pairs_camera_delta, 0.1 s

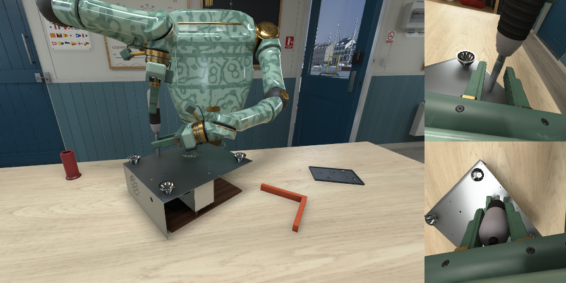R -172 -96 575, -17 95 26, -23 -30 93, 31. L -165 3 607, -96 23 14, 6 -35 93, 28. Base. Camera 364, -1 -94 -35

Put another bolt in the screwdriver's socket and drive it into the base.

R: position x=+0 y=-2 z=+1 rotation rx=-0.4 ry=+0.0 rz=-0.2 grip=-10 | L: position x=+0 y=+0 z=+0
